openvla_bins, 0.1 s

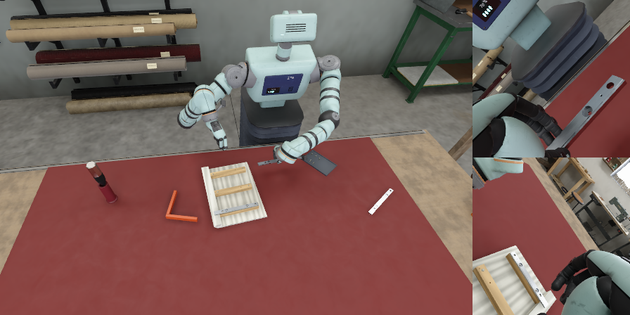R -63 -46 1029, -1 66 75, 47 66 -58, 18, tips 13 18 91, 14 61 92, 5 37 62. L 194 13 1199, -3 62 78, 22 77 -60, 11, tips 14 -30 103, 19 -54 105, 6 -53 104. Base. Camera 981, 1 -66 -75

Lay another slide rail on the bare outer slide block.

128 128 128 128 128 128 56 128 128 128 128 128 128 128 128 128 128 128 128 128 128 128 0 128 128 128 128 128 128 128 128 128 128 127 128
